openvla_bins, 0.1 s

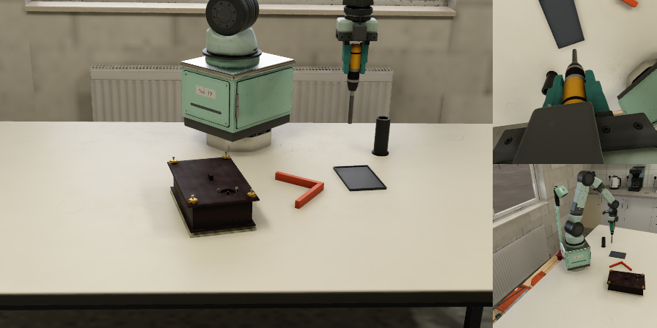R 269 -240 1758, -1 93 37, -100 0 -4, 30. Camera 710, 2 -93 -38

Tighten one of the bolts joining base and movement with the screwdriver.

116 133 115 128 128 128 0
